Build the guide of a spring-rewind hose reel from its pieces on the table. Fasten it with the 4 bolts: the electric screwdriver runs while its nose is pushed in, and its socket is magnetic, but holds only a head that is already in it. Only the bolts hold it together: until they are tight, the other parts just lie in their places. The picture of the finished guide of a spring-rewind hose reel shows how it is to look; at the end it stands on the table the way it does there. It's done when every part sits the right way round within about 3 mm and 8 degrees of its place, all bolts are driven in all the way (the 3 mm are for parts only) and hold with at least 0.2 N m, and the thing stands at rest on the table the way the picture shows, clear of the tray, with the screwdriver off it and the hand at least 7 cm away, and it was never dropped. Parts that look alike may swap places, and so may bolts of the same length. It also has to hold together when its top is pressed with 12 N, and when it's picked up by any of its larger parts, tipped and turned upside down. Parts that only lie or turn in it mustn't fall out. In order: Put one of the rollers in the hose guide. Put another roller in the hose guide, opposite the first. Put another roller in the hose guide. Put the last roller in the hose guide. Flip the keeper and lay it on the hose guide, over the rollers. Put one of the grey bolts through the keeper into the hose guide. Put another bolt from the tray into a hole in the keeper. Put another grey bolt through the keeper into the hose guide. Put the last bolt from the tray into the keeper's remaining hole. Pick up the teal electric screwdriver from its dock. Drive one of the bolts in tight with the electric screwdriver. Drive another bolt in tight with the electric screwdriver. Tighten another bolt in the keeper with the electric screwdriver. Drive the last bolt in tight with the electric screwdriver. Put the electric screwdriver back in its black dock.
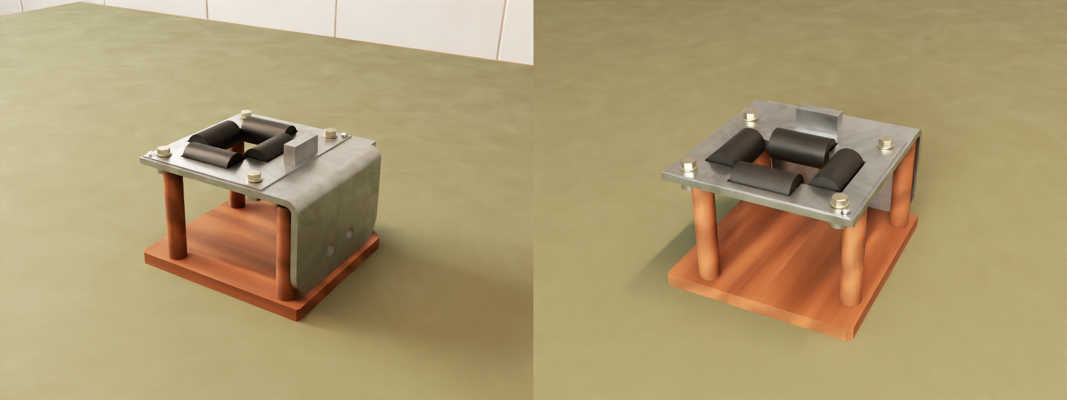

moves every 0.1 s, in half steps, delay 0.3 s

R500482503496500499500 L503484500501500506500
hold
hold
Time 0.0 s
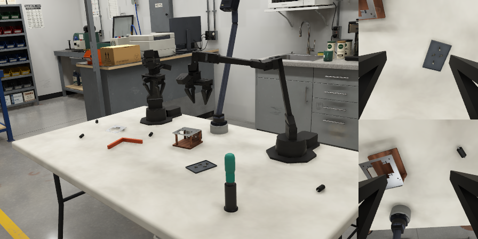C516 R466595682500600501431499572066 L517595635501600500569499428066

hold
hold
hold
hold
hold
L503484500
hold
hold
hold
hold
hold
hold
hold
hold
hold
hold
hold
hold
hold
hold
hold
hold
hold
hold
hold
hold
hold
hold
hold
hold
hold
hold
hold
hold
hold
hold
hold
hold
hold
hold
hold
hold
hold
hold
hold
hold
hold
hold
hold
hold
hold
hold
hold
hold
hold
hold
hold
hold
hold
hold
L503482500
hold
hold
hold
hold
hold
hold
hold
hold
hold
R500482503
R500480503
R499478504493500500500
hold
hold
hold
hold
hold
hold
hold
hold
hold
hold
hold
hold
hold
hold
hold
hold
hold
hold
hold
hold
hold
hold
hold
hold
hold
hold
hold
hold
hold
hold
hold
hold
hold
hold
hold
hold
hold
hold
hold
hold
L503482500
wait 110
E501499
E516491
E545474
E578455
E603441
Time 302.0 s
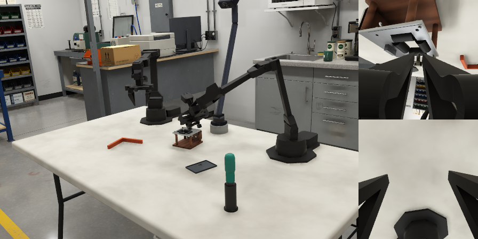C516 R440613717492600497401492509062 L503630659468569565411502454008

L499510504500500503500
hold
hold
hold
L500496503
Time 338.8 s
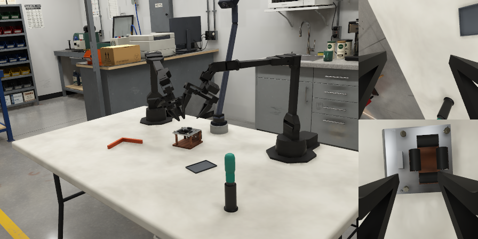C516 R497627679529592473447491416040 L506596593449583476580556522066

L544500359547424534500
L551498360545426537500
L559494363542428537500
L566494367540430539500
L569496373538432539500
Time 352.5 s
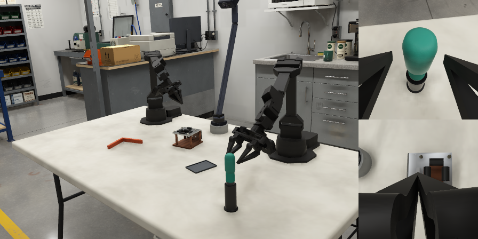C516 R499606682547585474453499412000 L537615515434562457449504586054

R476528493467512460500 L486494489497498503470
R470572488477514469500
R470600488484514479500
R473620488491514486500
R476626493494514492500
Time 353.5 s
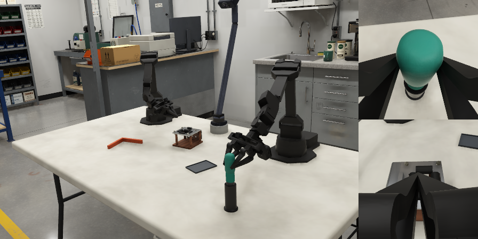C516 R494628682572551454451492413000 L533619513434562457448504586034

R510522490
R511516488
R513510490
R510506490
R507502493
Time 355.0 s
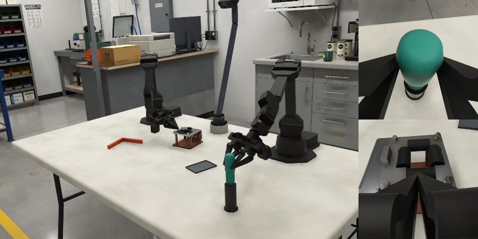C516 R495641681571552452448492415000 L533619513434562457448504586034

hold
hold
hold
L493472496494500503500
L494442500490500507500
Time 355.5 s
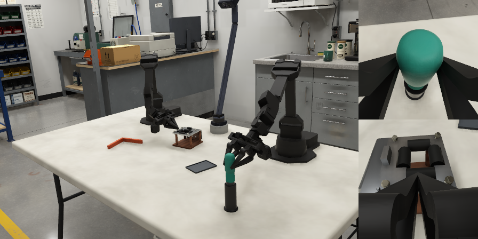C516 R495641681571552452448492415000 L533619513434562457448504586034

L496410502489500509500
L496384502487500510500
L496356502
L499334501485502510500
L502326504
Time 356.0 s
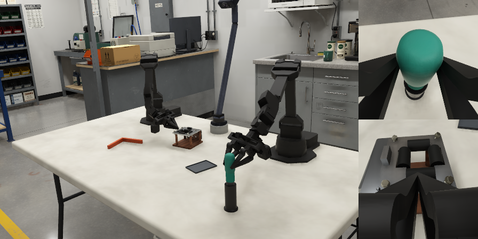C516 R494641681571552452447492415000 L533618513434562458448503585034

L500326508
L493332516486504509500
L478346532486508509500
L459364555486514509500
L437384581486520509500
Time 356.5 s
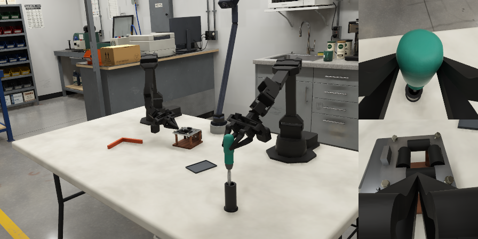C516 R495641681571552452447492415000 L533600513433561458449503586034

L423402601487524507500
L415420612489528509500
L414430619489530509500
L415434624490530510500
L419436628490532510500
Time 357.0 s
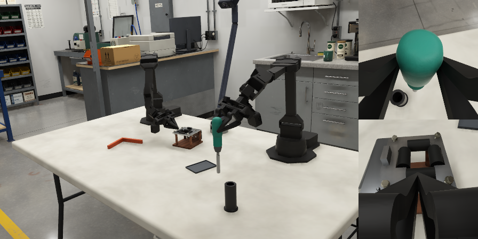C516 R495641681571552452447492415000 L522589523429561465458503591034

L422440630492532511500
L427442635492532511500
L432442640493532510500
L440442644493532510500
L447442648493532510500
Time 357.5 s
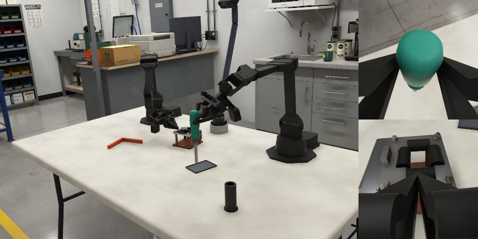C516 R495641681571552452447493415000 L505588544423560479477504597034

L455444651495532511500
L464446651495532511500
L471446652496532513500
L475446653496532513500
L481444656496532513500
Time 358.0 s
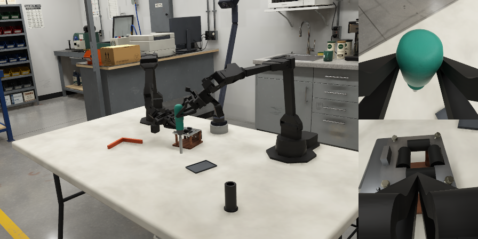C516 R495641681571552452447493415000 L493588567421561494496504600034

L485442657496532513500
L494440657497532514500
L502442654497530514500
L509444647497530514500
L514446633497526514500
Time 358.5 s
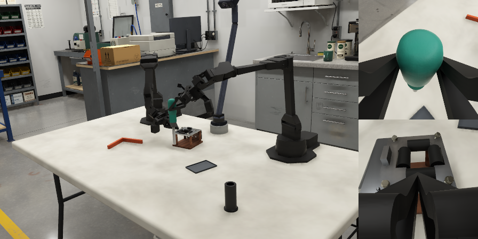C516 R495641681571552451447493415000 L485589598422561514519503598034

L518446611497524514500
L519444584499518513500
L517444558
L516444535500506514500
L516446518
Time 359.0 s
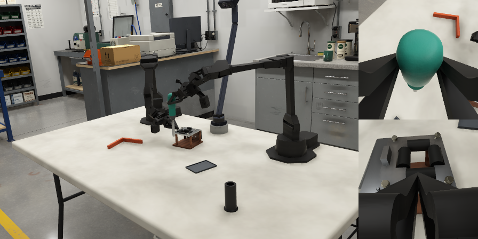C516 R495641681571552451447493415000 L485589623425560528537504593034

hold
hold
hold
hold
hold
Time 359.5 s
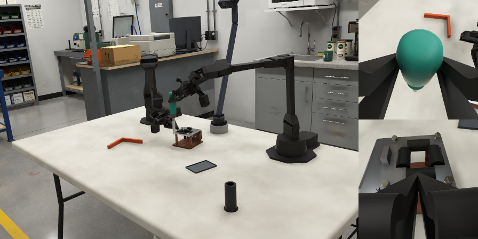C516 R495641681571551451447493415000 L485588629426560531541504591034

hold
hold
hold
hold
hold
hold
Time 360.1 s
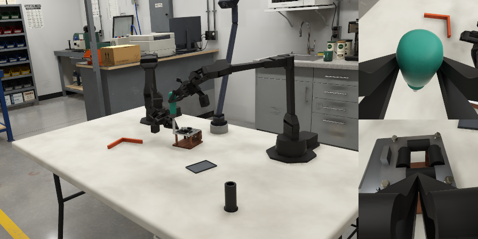C516 R495641681571551451447493415000 L485588629426560531541504591034

hold
L509450505500500511500
L499464513500502508500
L489478526500504506500
L484482548500510506500
L478488573502514504500
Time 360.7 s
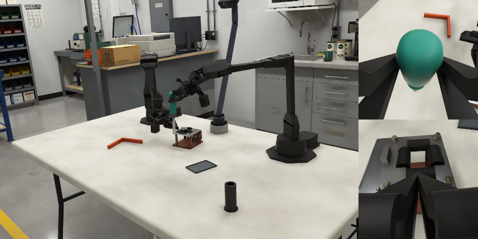C516 R495641681571551451447493415000 L486588629426560531541504591034

L475488598502520504500
L474482619502524504500
L479482635500528506500
L485482643502528504500
L493482646500528506500
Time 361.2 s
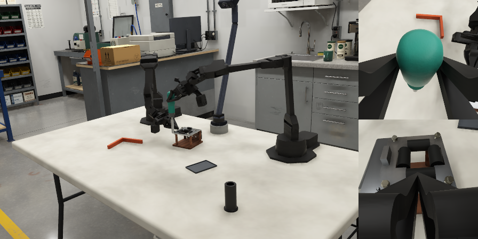C516 R495641681571551451447493415000 L483590637428560535547504588034

L497484642503526506500
L504496626502522504500
L508506605502518504500
L507512573502512504500
L505508547
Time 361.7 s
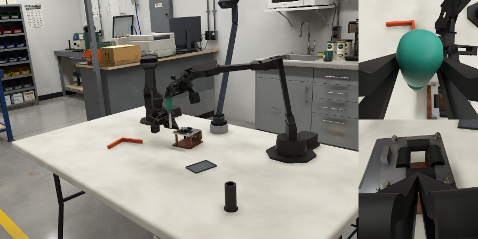C516 R495641681571551451447493415000 L481591663436560548562504578034

L503506525
L502504513
hold
hold
hold
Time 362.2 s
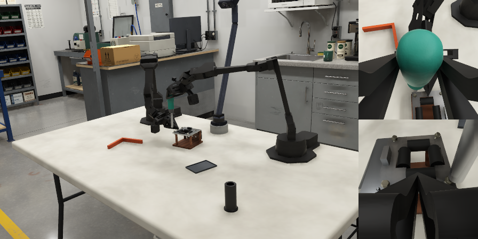C516 R495641681571551451447493415000 L482596677440561553568504573034

hold
hold
hold
hold
hold
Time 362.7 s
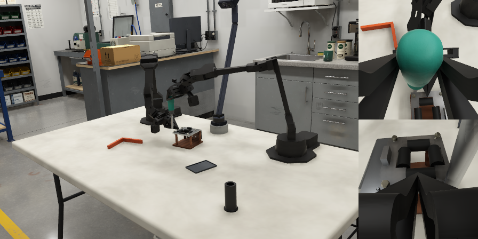C516 R495641681571551451447493415000 L482597678440561553568504573034

hold
hold
hold
hold
hold
hold
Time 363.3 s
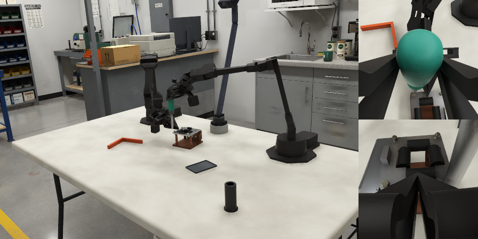C516 R495641681571551451447493415000 L482597678440561553568504573034

L500484503
hold
hold
hold
hold
hold
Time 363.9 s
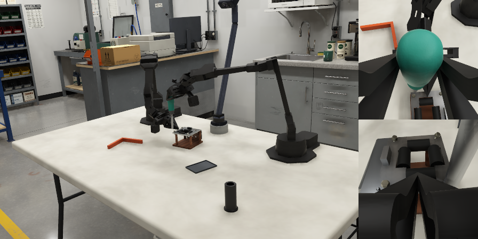C516 R495641681571551451447493415000 L482597678441561553568504573034

hold
hold
hold
hold
hold
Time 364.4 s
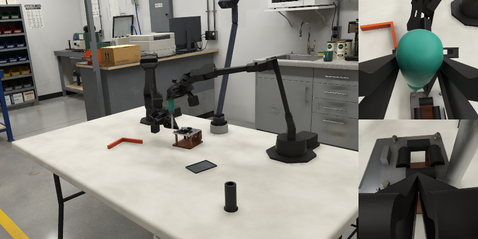C516 R495641681571551451447493415000 L482597678441561553568504573034

hold
hold
hold
hold
hold
